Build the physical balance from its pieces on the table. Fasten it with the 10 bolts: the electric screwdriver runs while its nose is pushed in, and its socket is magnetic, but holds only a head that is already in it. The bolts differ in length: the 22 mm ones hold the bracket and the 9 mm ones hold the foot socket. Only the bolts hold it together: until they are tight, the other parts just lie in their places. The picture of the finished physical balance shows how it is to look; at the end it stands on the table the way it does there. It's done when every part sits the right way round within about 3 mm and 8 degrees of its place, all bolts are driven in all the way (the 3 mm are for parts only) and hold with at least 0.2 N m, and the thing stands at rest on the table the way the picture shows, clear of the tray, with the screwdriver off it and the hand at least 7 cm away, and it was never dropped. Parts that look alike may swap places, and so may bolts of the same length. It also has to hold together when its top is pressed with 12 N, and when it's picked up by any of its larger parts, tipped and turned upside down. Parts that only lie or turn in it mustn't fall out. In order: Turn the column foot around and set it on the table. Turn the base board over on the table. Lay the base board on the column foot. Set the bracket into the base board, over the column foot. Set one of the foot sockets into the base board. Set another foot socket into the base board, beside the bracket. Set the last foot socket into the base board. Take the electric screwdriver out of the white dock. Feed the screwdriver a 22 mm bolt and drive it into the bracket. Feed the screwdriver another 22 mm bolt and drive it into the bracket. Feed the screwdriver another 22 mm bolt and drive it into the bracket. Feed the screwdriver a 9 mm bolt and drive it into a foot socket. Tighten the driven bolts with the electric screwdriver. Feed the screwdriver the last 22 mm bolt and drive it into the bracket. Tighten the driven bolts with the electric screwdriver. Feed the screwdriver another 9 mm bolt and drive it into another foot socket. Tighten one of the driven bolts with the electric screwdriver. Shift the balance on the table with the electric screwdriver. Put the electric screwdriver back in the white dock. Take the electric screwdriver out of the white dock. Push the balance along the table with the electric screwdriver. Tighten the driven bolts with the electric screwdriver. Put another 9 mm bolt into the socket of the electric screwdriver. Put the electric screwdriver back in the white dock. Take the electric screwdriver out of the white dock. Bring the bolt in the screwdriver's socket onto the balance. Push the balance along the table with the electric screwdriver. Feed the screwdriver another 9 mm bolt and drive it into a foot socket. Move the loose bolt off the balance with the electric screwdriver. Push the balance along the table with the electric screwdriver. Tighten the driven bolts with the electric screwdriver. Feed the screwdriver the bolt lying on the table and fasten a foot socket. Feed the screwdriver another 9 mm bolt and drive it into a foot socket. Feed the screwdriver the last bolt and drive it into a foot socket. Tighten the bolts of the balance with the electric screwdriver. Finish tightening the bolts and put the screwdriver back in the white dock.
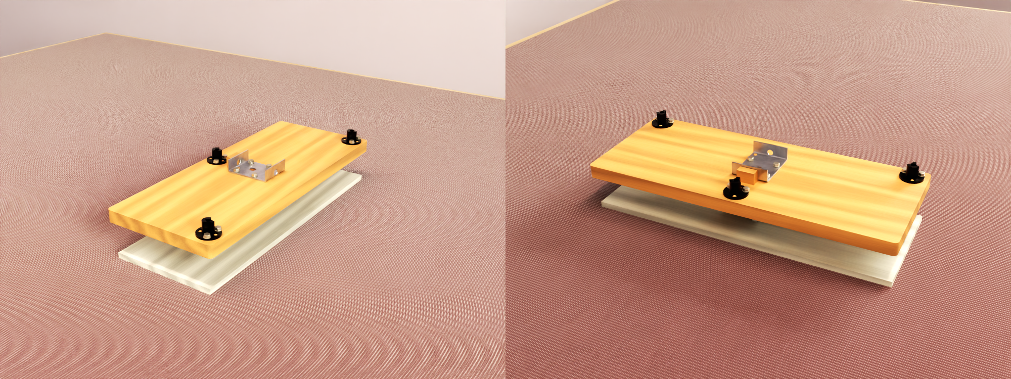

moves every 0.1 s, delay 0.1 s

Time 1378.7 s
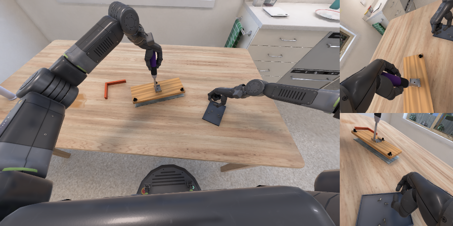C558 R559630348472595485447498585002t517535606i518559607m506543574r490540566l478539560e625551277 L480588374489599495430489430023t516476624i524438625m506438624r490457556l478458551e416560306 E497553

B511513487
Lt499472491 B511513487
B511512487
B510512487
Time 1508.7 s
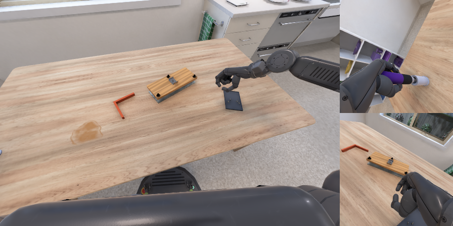C558 R560600349472595485447498585002t517535606i518559607m506543574r490540566l478539560e629542272 L298592279503597475599494488010t515468624i525434626m506451620r490457556l478458551e362549220 E497553

hold
hold
hold
hold
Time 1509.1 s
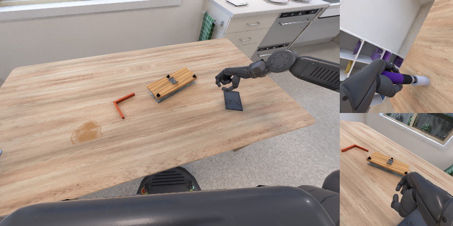C558 R560600349472595485447498585002t517535606i518559607m506543574r490540566l478539560e629542272 L298592279503597475599494488010t516468624i525434626m506451620r490457556l478458551e362549220 E497553

hold
hold
hold
hold
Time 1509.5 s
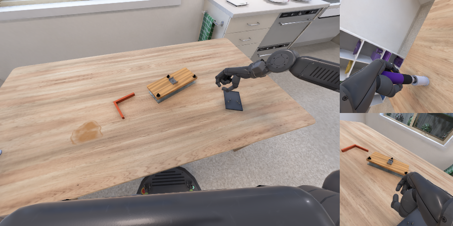C558 R560600349472595485447498585002t517535606i518559607m506543574r490540566l478539560e629542272 L298592279503597475599494488010t516468624i525434626m506451620r490457556l478458551e362549220 E497553

hold
hold
hold
hold
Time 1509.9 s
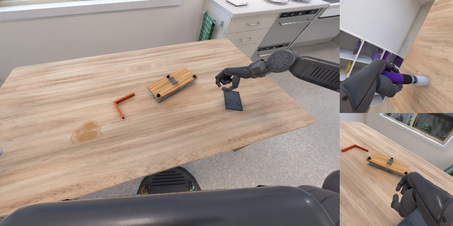C558 R560600349472595485447498585002t517535606i518559607m506543574r490540566l478539560e629542272 L298592279503597475599494488010t516468624i525434626m506451620r490457556l478458551e362549220 E497553

hold
hold
hold
hold
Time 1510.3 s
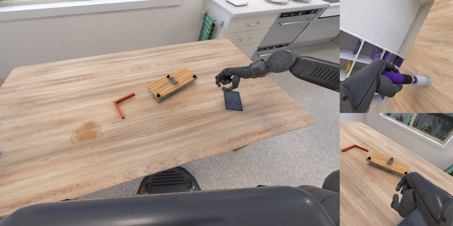C558 R560600349472595485447498585002t517535606i518559607m506543574r490540566l478539560e629542272 L298592279503597475599494488010t516468624i525434626m506451620r490457556l478458551e362549220 E497553

hold
hold
hold
hold
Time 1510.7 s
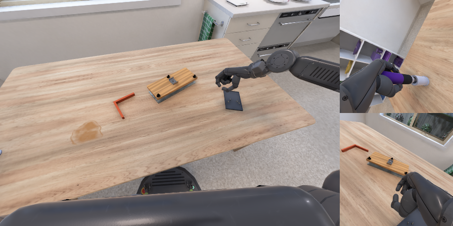C558 R560600349472595485447498585002t517535606i518559607m506543574r490540566l478539560e629542272 L298592279503597475599494488010t516468624i525434626m506451620r490457556l478458551e362549220 E497553

Lt506477492
L501498500
L501499500
L501501500
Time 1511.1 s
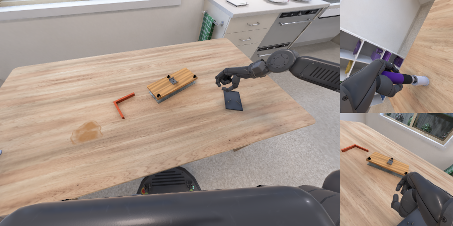C558 R560600349472595485447498585002t517535606i518559607m506543574r490540566l478539560e629542272 L298592279503597475599494488010t517468624i525434626m506451620r490457556l478458551e362549220 E497553

L501503501
L501504501
L501504501
L501503501
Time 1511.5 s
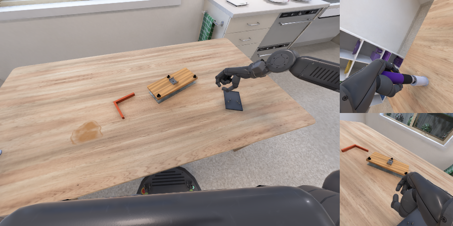C558 R560600349472595485447498585002t517535606i518559607m506543574r490540566l478539560e629542272 L298594279503597475599494488010t517468624i525434626m506451620r490457556l478458551e362549220 E497553

L501501501
L501500500
L501499500
L501499500
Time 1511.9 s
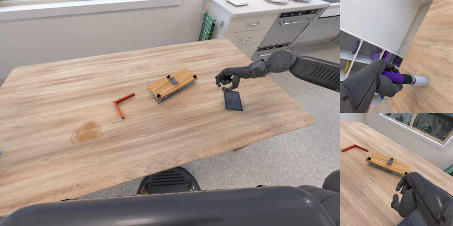C558 R560600349472595485447498585002t517535606i518559607m506543574r490540566l478539560e629542272 L298595279503597475599494488010t517468624i525434626m506451620r490457556l478458551e362549220 E497553

hold
hold
Li496522491
hold
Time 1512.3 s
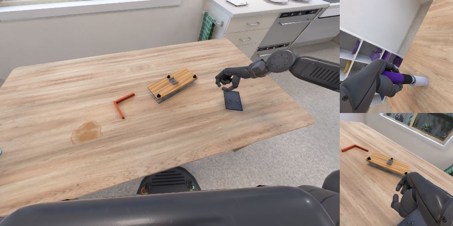C558 R556599349472595485447498585002t517535606i518559607m506543574r490540566l478539560e625541272 L294594279503597475599494488010t517468624i525434626m506451620r490457556l478458551e358548220 E497553

hold
hold
hold
hold
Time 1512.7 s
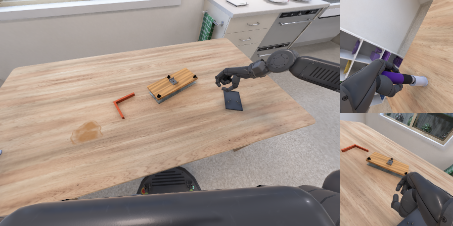C558 R560600349472595485447498585002t517535606i518559607m506543574r490540566l478539560e629542272 L298595279503597475599494488010t517468624i525435626m506451620r490457556l478458551e362549220 E497553

hold
hold
hold
L500498501
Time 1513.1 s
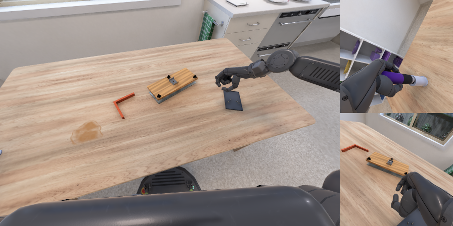C558 R560600349472595485447498585002t517535606i518559607m506543574r490540566l478539560e629542272 L298595279503597475599494488010t517468624i525435626m506451620r490457556l478458551e362549220 E497553

L499498500i495523492
Lt506477491
L501498499
L502498499
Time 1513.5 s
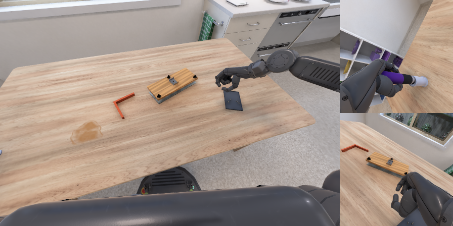C558 R560600349472595485447498585002t517535606i518559607m506543574r490540566l478539560e629542272 L297595279503597475599494488009t517468624i524436626m506451620r490457556l478458551e362549220 E497553

L503498499i497521492
L503498500
L503498500
L503498501t504478492
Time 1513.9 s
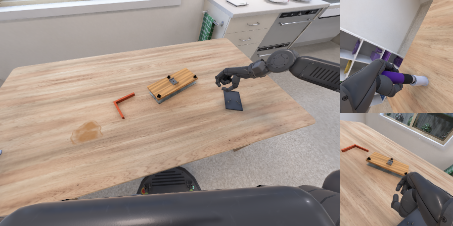C558 R560600349472595485447498585002t517535606i518559607m506543574r490540566l478539560e629542272 L298595279502597475599494488009t518467624i524436626m506451620r490457556l478458551e362549220 E497553

L502499502
hold
L501498502
L500498503
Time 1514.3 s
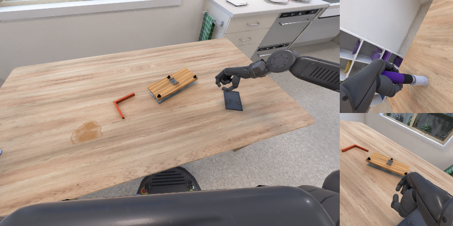C558 R556599349472595485447498585002t517535606i518559607m506543574r490540566l478539560e625541272 L294594279502597475599495488009t517467624i524436626m506451620r490457556l478458551e358548220 E497553

hold
L500498502
L500499500
L500499500
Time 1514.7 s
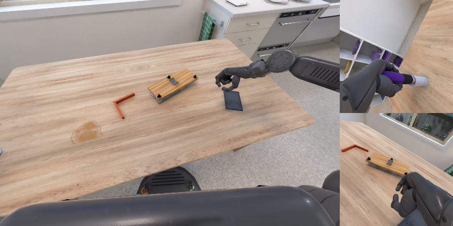C558 R560600349472595485447498585002t517535606i518559607m506543574r490540566l478539560e629542272 L298595279502597474599494488009t517467624i524436626m506451620r490457556l478458551e362549221 E497553

hold
L501499500
hold
hold
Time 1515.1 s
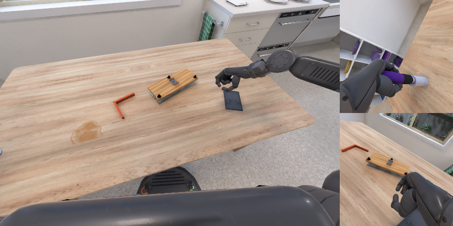C558 R556599349472595485447498585002t517535606i518559607m506543574r490540566l478539560e625541272 L294594279502597475599494488009t517467624i524436626m506451620r490457556l478458551e358548221 E497553

L501499500
hold
hold
hold
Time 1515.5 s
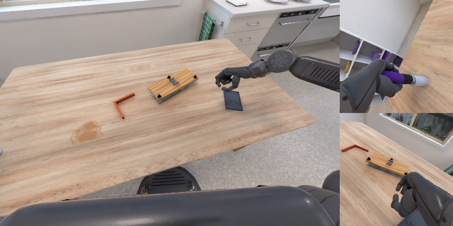C558 R560600349472595485447498585002t517535606i518559607m506543574r490540566l478539560e629542272 L298595279502597475599494488009t517467624i524436626m506451620r490457556l478458551e362549220 E497553

hold
hold
L500499501
L499498500
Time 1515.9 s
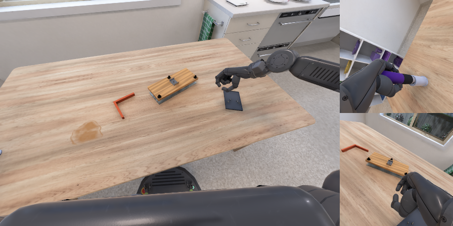C558 R560600349472595485447498585002t517535606i518559607m506543574r490540566l478539560e629542272 L298595279502597475599494488008t517467624i524436626m506451620r490457556l478458551e362549220 E497553

L499498499
hold
L501499498t505478492
L503499498
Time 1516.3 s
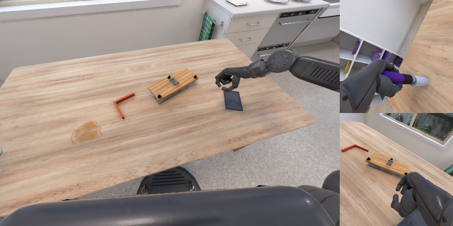C558 R560600349472595485447498585002t517535606i518559607m506543574r490540566l478539560e629542272 L297595279503597475599494488008t517467624i524436626m506451620r490457556l478458551e362549220 E497553

L504499498
L504499500
L504498501
L503498503t504479492
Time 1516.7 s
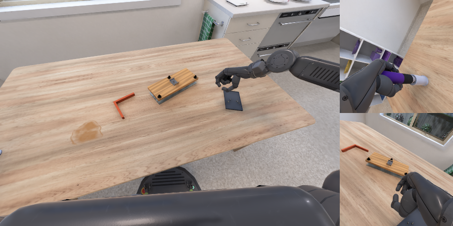C558 R560600349472595485447498585002t517535606i518559607m506543574r490540566l478539560e629542272 L298595278502597475599495488008t517467624i524436626m506451620r490457556l478458551e362549219 E497553

L503499504
L502499505
L501499504
L499499504
